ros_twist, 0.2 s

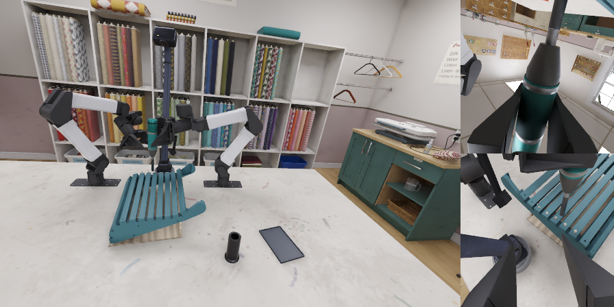R 40 -72 196, 49 62 -61, 83 -55 10, 62. L 151 -32 242, 64 -76 -9, 76 65 -5, 37. Camera 990 135 556, -91 18 -37, 15 98 11

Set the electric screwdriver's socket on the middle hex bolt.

right_twist: {linear: {x: 0.000, y: 0.000, z: 0.000}, angular: {x: 0.00, y: 0.00, z: 0.00}}
right_gripper: {position: 0.062}
left_twist: {linear: {x: 0.000, y: 0.000, z: 0.000}, angular: {x: 0.00, y: 0.00, z: 0.00}}
left_gripper: {position: 0.027}
